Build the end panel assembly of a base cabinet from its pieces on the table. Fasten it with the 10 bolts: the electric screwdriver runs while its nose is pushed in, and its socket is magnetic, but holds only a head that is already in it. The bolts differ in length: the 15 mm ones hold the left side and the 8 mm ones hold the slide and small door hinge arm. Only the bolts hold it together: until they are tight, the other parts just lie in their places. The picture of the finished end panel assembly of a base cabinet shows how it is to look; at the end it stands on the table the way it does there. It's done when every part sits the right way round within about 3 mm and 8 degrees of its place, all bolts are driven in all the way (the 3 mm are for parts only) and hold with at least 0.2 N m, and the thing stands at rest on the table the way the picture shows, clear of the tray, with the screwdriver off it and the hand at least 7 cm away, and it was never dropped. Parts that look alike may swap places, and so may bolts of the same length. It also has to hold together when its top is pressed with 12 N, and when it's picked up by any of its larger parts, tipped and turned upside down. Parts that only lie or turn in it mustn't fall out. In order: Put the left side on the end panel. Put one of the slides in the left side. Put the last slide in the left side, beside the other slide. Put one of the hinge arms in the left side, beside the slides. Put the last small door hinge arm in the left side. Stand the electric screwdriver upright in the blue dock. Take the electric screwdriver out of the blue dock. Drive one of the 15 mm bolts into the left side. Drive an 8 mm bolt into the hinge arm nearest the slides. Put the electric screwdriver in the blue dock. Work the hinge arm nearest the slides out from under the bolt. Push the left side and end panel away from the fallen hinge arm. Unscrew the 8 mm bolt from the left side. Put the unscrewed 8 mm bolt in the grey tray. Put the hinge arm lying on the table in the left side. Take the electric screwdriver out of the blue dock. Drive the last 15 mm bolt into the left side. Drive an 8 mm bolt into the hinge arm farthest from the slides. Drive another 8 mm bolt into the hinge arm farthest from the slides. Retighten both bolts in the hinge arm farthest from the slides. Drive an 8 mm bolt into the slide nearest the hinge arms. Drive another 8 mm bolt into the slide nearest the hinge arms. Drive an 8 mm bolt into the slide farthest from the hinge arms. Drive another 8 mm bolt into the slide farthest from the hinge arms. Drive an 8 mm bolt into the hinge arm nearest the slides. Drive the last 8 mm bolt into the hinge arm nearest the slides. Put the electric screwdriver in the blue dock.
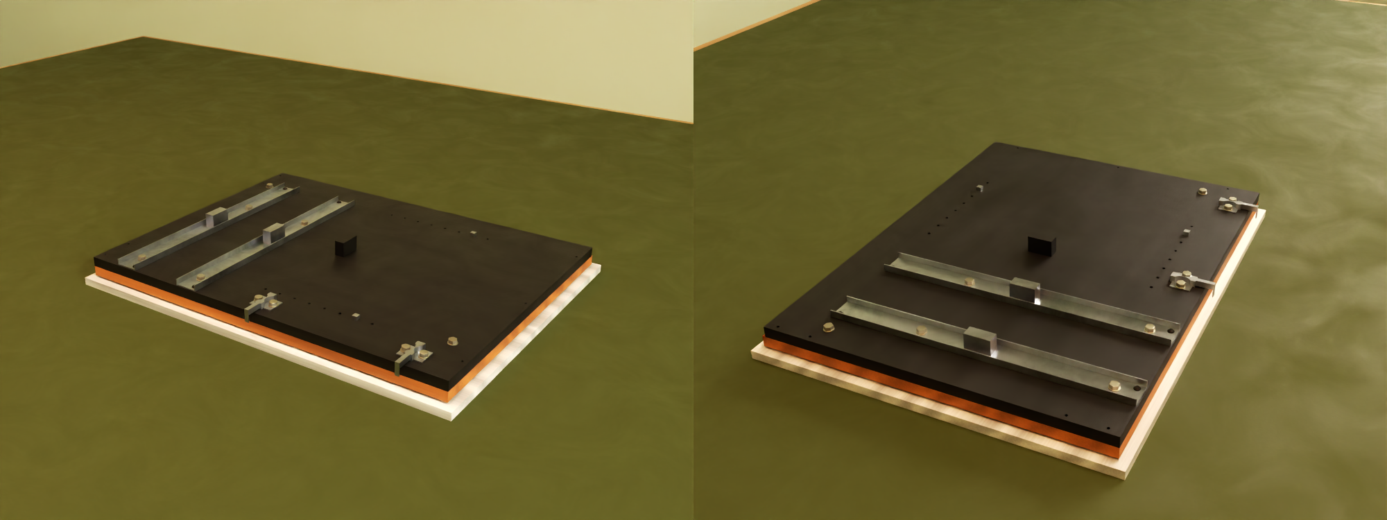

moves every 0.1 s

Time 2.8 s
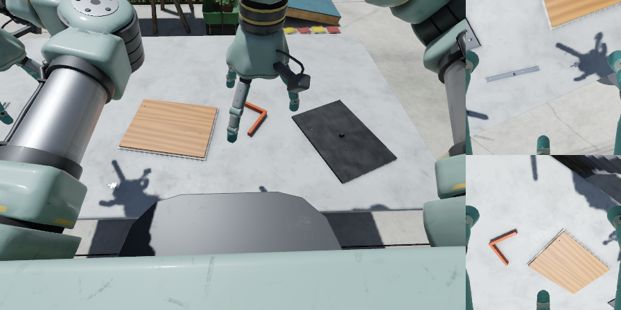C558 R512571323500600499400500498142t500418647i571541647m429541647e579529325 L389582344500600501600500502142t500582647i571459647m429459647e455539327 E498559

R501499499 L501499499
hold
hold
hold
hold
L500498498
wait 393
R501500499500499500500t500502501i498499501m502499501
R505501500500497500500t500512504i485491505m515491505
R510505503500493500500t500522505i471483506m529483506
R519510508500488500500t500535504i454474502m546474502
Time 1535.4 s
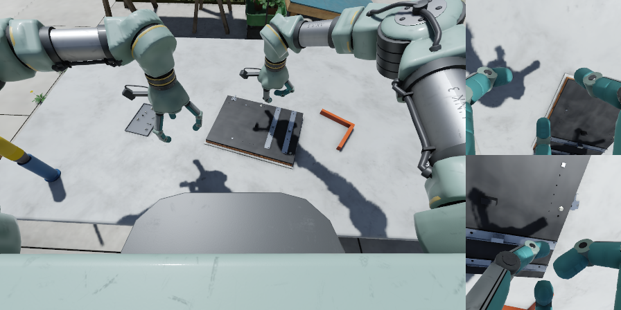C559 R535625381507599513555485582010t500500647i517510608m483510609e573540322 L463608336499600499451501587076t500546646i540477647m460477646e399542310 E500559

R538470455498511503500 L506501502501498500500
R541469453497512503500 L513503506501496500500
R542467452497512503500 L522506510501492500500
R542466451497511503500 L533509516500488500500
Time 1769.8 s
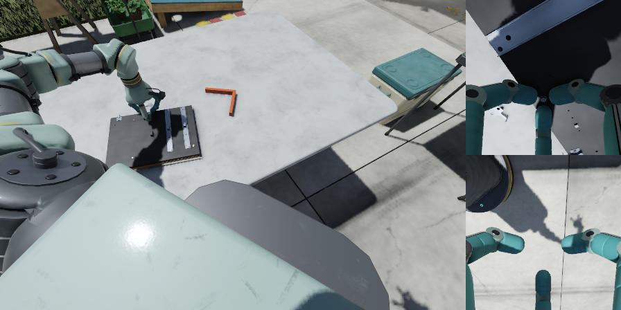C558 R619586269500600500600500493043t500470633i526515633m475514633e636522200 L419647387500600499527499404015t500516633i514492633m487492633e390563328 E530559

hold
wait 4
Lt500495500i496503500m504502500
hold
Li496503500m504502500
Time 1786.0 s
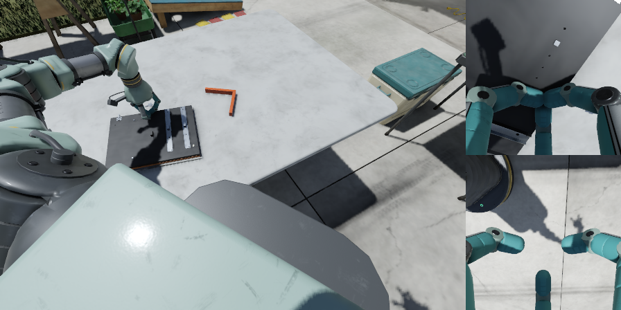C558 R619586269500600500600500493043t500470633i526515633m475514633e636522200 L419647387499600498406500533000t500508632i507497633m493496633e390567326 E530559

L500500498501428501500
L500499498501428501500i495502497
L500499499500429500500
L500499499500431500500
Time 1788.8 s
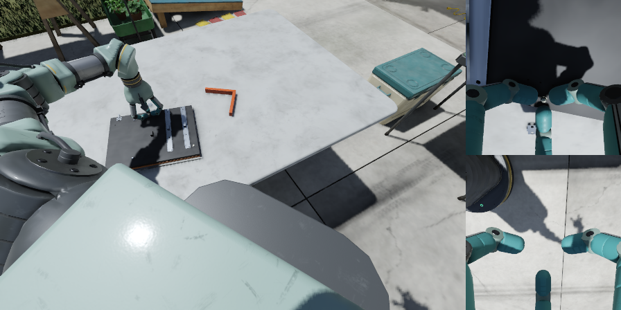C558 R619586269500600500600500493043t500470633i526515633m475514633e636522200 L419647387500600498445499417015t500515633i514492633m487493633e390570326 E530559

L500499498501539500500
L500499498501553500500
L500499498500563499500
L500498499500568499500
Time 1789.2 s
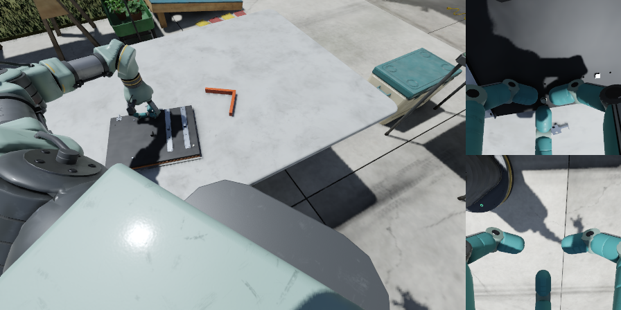C558 R619586269500600500600500493043t500470633i526515633m475514633e636522200 L419647386500600498410499456015t500515633i514492633m487492633e390569326 E530559

L500498499500571499500
L500498499500572499500
L500499499500572499500
L500499499500572500500
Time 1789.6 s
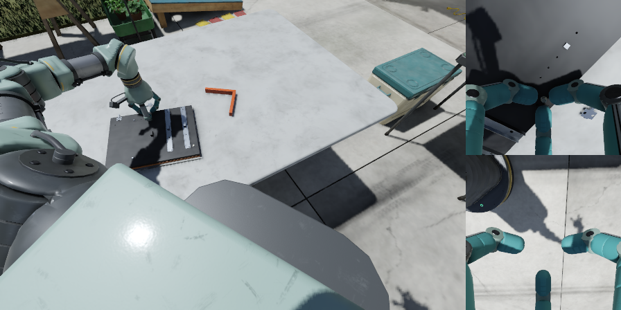C558 R619586269500600500600500493043t500470633i526515633m475514633e636522200 L419647386500600498404501529015t500515633i514492633m487492633e390568326 E530559

L500499499500572500500
L500499499500572499500
L500498499500572499500
L500498499500572499500
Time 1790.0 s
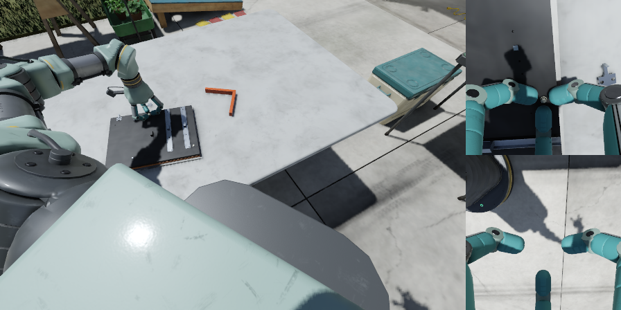C558 R619586269500600500600500493043t500470633i526515633m475514633e636522200 L419647386500600498441501581015t500515633i514492633m487492633e390567327 E530559

L500498499500572499500
L500498499500572499500
L500498499500572499500
L500498499500572499500
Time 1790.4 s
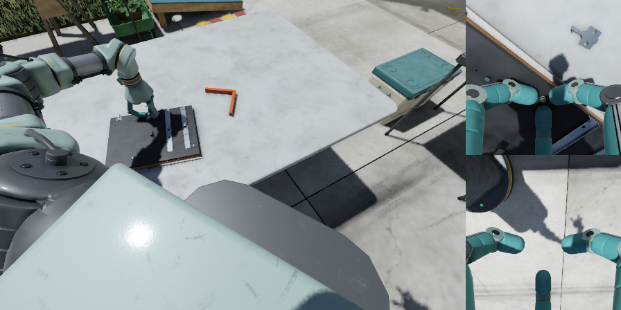C558 R619586269500600500600500493043t500470633i526515633m475514633e636522200 L419647387500600498522502598015t500515633i514492633m487492633e390566327 E530559

L499498499500572499500
L499498499500572499500
L499498499500571499500
L500498499500572499500
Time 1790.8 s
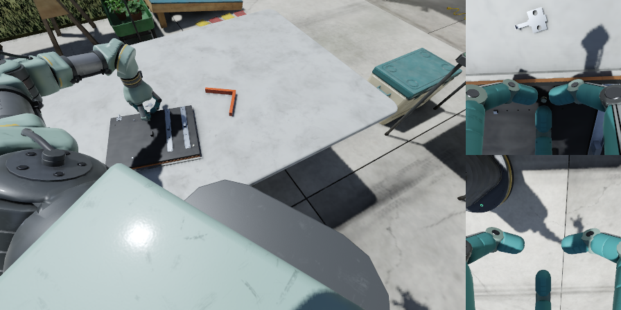C558 R619586269500600500600500493043t500470633i526515633m475514633e636522200 L418647387500600499582501557015t500515633i514492633m487492633e390565327 E530559

L500498499500572499500
L500498498500572499500
L501498499500572499500
L501499499500572499500
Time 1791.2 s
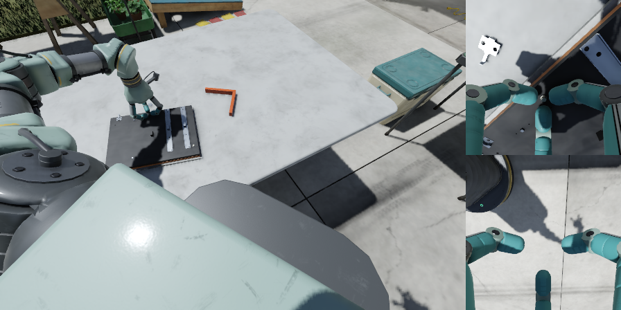C558 R619586269500600500600500493043t500470633i526515633m475514633e636522200 L419647387500600499599500486015t500515633i514492633m487492633e390564327 E530559

L500499499500572499500
L500499498500571499500
L500498498500569499500
L500499498500561499500
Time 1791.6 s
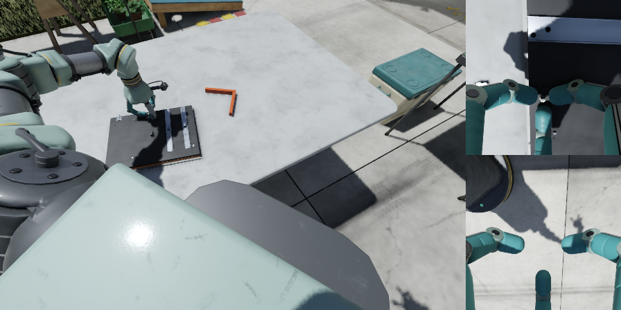C558 R619586269500600500600500493043t500470633i526515633m475514633e636522200 L419647387500600499564499423015t500515633i514492633m487492633e390563328 E530559

L500499499500548499500
L500499500500533499500
hold
L500498499500509500500
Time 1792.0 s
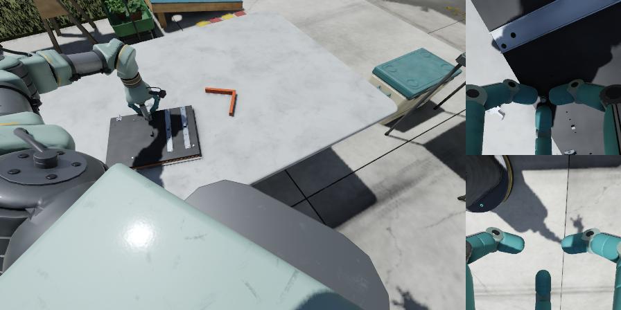C558 R619586269500600500600500493043t500470633i526515633m475514633e636522200 L419647387501600498533498406015t500515633i514492633m487492633e390563328 E530559

hold
hold
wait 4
Lt500495500i495503500m504502500
L501499499
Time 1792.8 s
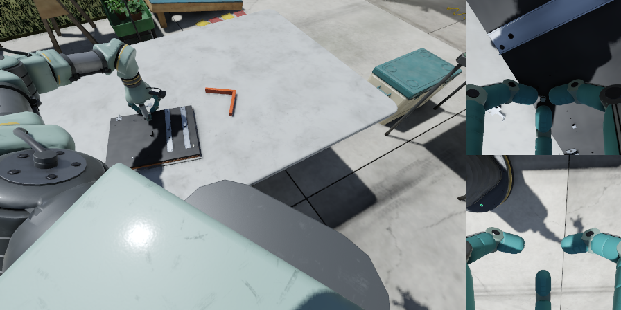C558 R619586269500600500600500493043t500470633i526515633m475514633e636522200 L419647387500600498531498405013t500515633i513493633m487493633e390563328 E530559

Lt500495500m504502500
Lt500495500i495503500m505503500
Lt500495500i495503500
Lt500495500i495503500m505503500
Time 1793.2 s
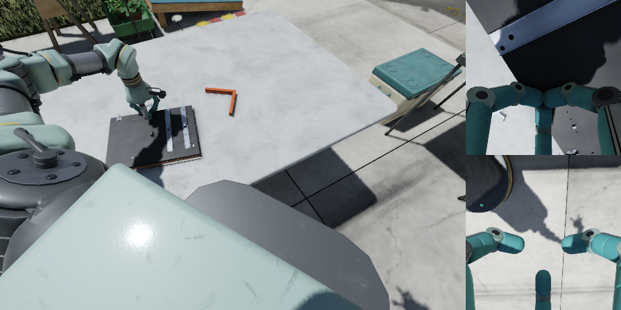C558 R619586269500600500600500493043t500470633i526515633m475514633e636522200 L419647387500600498531498405001t500508633i508496633m492495633e391563328 E530559

Lt500499499i498501498m502501498
Lt500498497i496502495m505503495
Li495503495
Li496502496m504502496
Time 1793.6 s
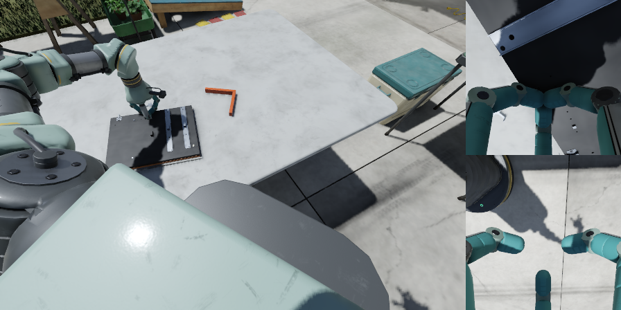C558 R619586269500600500600500493043t500470633i526515633m475514633e636522201 L419647387500600498531498405000t500508632i507496632m493496632e391563328 E530559

Li496502497m504502497
hold
hold
hold
